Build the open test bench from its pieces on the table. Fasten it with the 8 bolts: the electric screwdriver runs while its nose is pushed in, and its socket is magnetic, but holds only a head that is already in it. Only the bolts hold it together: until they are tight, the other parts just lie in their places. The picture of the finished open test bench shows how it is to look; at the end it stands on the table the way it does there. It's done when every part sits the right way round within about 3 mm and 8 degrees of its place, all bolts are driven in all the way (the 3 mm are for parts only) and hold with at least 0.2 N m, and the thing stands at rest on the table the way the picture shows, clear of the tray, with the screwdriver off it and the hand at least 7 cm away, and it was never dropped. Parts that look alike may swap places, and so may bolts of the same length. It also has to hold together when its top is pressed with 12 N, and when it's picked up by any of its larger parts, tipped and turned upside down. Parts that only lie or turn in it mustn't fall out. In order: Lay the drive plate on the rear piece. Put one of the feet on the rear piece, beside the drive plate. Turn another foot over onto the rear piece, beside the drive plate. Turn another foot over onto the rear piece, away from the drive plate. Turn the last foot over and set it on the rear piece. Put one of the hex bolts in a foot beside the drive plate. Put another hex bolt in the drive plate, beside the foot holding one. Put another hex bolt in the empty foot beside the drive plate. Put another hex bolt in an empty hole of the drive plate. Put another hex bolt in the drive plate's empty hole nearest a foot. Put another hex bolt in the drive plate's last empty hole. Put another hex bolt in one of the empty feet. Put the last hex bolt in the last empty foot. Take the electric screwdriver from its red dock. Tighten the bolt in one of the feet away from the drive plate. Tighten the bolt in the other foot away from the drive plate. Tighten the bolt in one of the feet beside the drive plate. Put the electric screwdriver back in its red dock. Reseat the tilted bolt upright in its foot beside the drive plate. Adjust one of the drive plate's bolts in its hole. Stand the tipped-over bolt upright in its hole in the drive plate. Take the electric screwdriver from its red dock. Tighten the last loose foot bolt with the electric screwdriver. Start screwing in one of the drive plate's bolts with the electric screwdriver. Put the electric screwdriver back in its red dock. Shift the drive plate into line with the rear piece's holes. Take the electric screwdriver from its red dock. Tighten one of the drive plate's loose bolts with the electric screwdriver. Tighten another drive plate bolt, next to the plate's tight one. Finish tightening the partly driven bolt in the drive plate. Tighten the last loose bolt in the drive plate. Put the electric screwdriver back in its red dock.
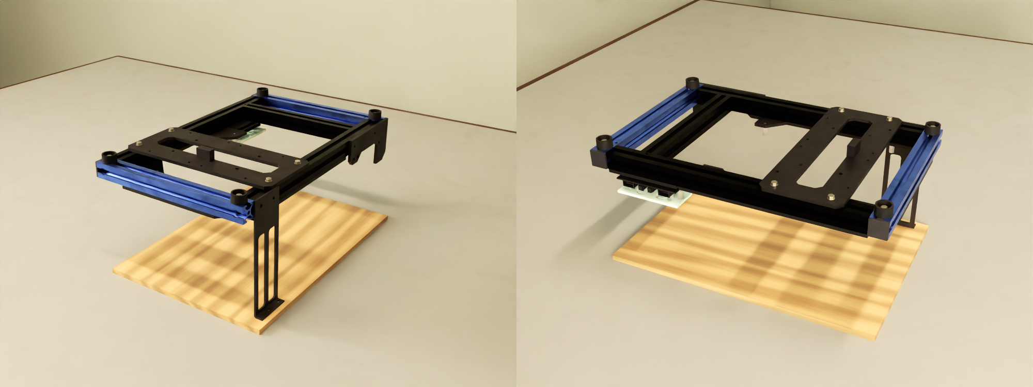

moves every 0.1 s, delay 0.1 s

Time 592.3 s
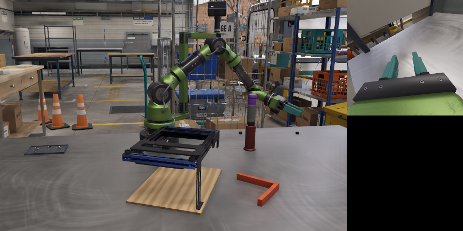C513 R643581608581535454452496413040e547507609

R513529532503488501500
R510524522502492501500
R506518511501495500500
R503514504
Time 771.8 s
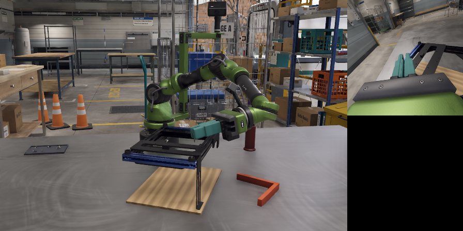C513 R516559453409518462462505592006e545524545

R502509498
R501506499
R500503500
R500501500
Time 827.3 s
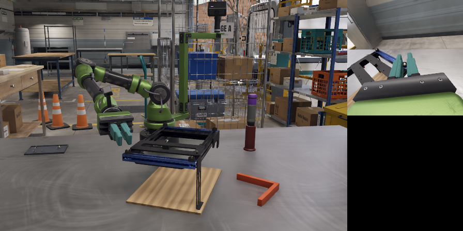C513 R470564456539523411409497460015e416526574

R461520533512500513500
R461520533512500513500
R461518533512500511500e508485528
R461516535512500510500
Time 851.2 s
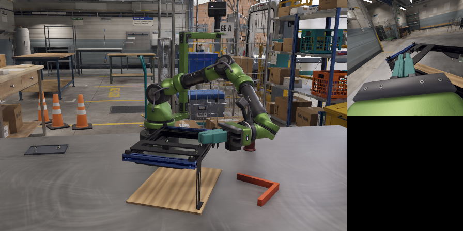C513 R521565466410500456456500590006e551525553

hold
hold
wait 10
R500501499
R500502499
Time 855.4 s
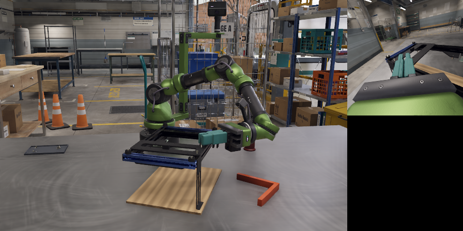C513 R521566466410500456456500590006e551525553

hold
hold
R500501501
R499501501
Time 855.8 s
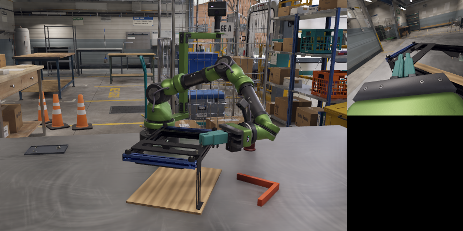C513 R522566466410500456456500590006e551526553

hold
hold
hold
hold
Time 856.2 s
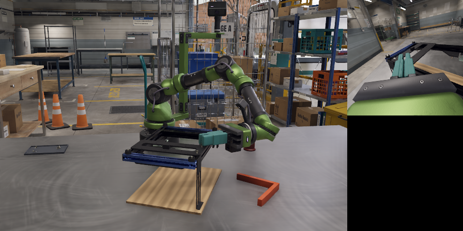C513 R522567466410500456456500590006e551525553

hold
hold
hold
hold
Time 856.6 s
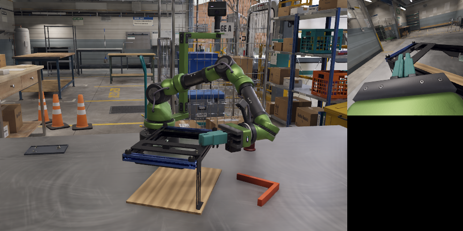C513 R522567466410500456456500590006e551525553

hold
hold
hold
hold
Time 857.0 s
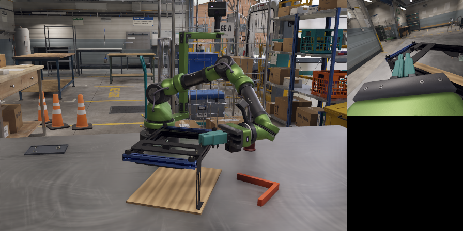C513 R522567466410500456456500590006e551525553

R500501500
R501501499
R501501499
hold
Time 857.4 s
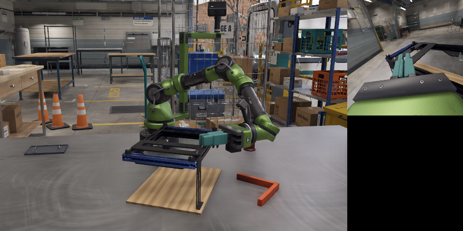C513 R522567466410500456456500590006e551526553

R500502500
hold
hold
hold
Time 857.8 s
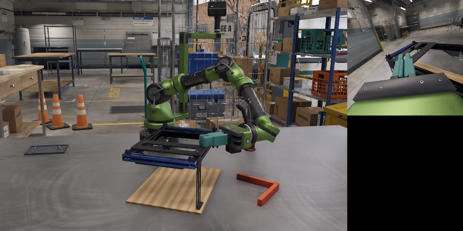C513 R522567466410500456456500590006e551526553

hold
hold
hold
hold
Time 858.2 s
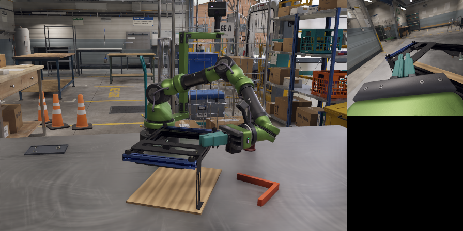C513 R522567466410500456456500590006e551526553

hold
hold
hold
hold
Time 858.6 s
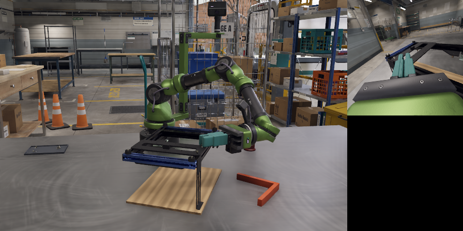C513 R522567466410500456456500590006e551526553

hold
hold
hold
hold
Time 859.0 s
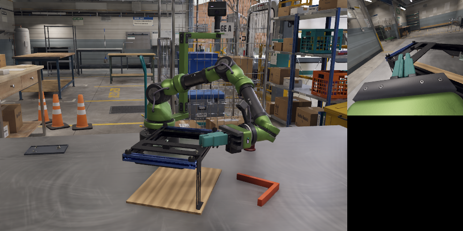C513 R522567466410500456456500590006e551526553

hold
hold
hold
hold
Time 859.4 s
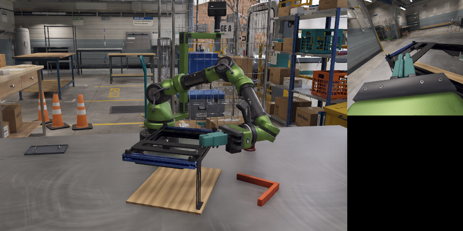C513 R522567466410500456456500590006e551526553

hold
hold
hold
hold
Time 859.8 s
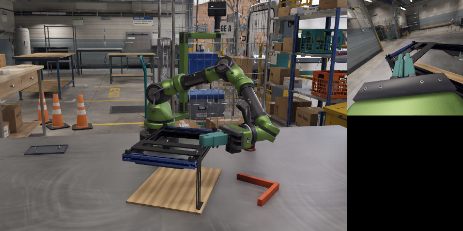C513 R522567466410500456456500590006e551526553

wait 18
R500500500500500500514
R500500500500500500509
hold
hold
hold
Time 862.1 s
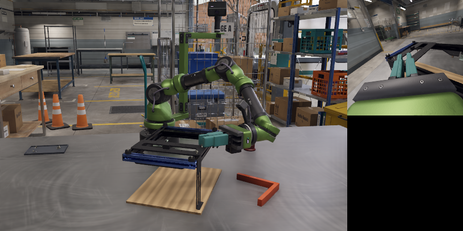C513 R522567466410500456456500590015e551526553

hold
R500496500
R499490500
R494484503499501499500
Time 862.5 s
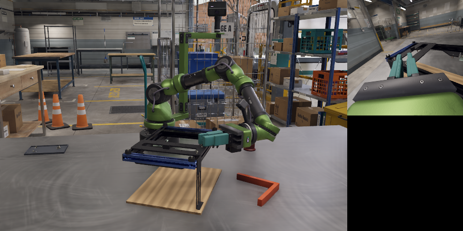C513 R522566466410500456456500590015e551526553

R484480507498501498500
R473478511498502497515
R463478515497503495500
R457479518496503494500
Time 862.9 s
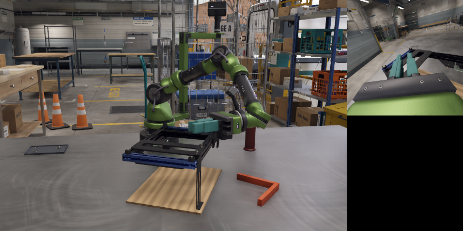C513 R513557469409503458458504591015e548517556

R455482520497503494500
R456485521498504493500
R456487522498504493500
R456489522498504493500
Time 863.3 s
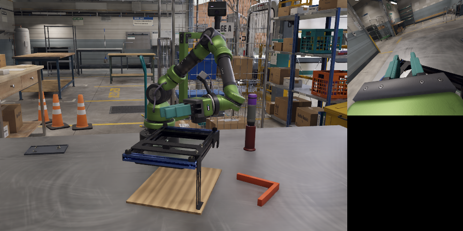C513 R493550478408510462464512592030e538501562

R456492522499504492500
R455494522500505492500
R455496522500505492500
R455497522500504491500
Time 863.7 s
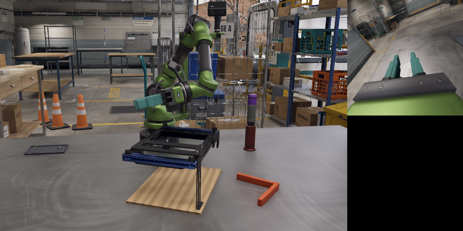C513 R473546488408521468471517594030e525488567

R454499522501503491500
R454502523501503491500
R454503523501504491500
R455504523502503491500
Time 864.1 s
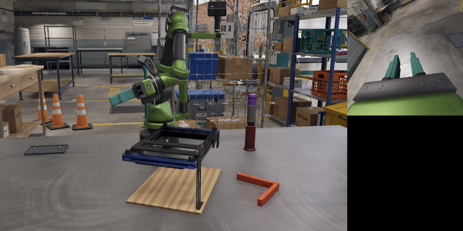C513 R452546498410534473479520596030e507479574

R456507524502503490500
R457509524502503489500
R457510524503502490500
R458513524503501490500
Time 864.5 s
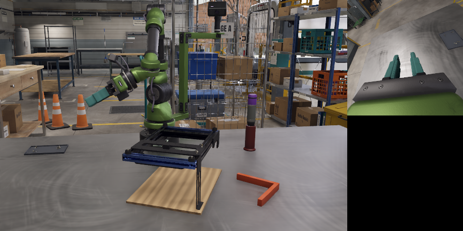C513 R432550508416549478486519597030e486476582

R458515524503502489500
R458517524503501489500
R458520524504501488500
R458521524504501488500e479505510
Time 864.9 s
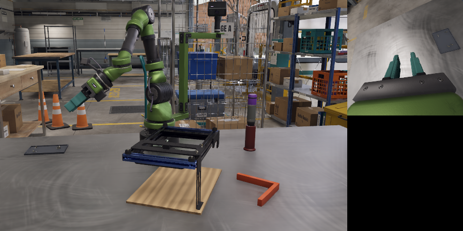C513 R413557519425564482491516598030e472477591

R460520523503500488500
R461521523504499488500
R462522524504499487500
R463525525504499487500
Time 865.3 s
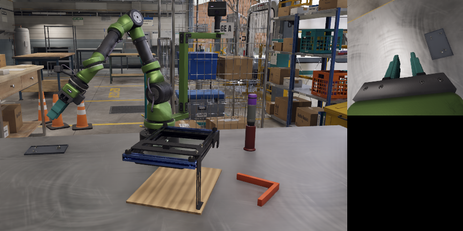C513 R395567529439578487493511599030e460481597

R464527525505498487500
R467529525505498487500
R469530528505497486500
R470531529505496486500
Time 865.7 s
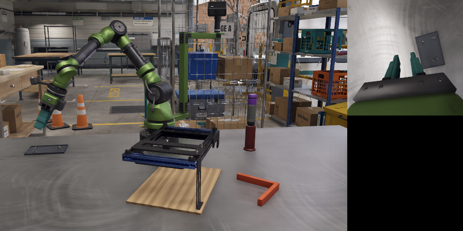C513 R379579540457590492492506600030e442492604

R472532528504496486500
R476532524504497486500
R481528518504497489500
R487522513503497493500
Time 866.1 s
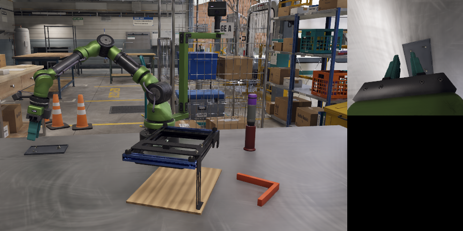C513 R368593552478597496488501599030e429506609

R492517508501498496500
R495512504501499498500
R498507501
R499504500500500500500
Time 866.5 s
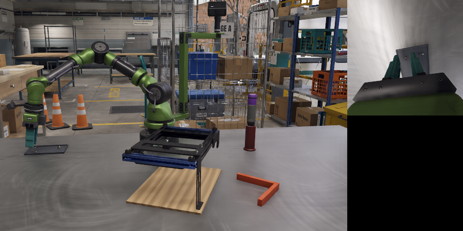C513 R364600555484599498485500599030e424513608

hold
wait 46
R500500500500500500483
R500501500
R499502500
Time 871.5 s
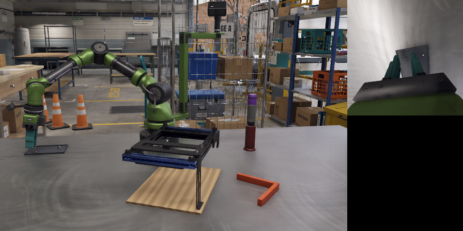C513 R364601555484599498485500599030e423514608

R499504500
R500505499
R500505499
R499506500500499500500
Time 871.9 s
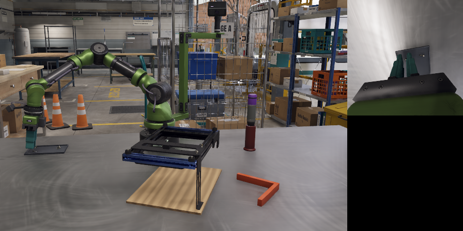C513 R364602554484599498485500599013e423515608

R499506500
R500506499
R500505500
R500504501
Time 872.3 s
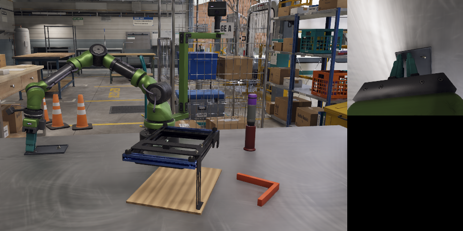C513 R364605554484599498484500599013e422516607

R500503501
R500502500
hold
R500501500500500500487
hold
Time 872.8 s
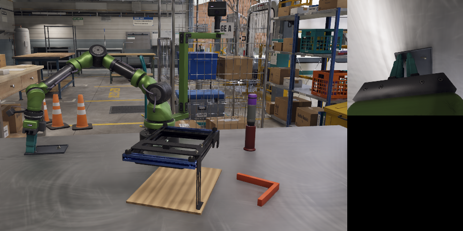C513 R364606554484599498485500599013e421517607

hold
hold
hold
hold
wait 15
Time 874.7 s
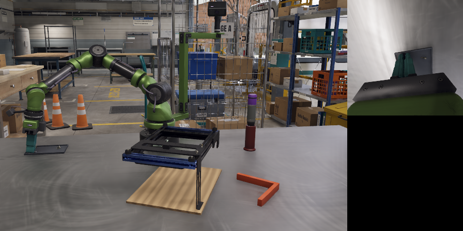C513 R364606554484599497484500599006e421517607

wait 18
R500497500
R500491499
R500482499
R500473500
R501474500
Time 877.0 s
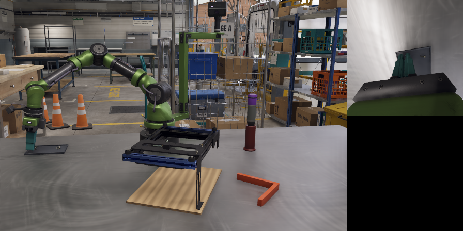C513 R364602554484599498484500599006e423515607

R500481501
R499488500
R499492500
R499496500
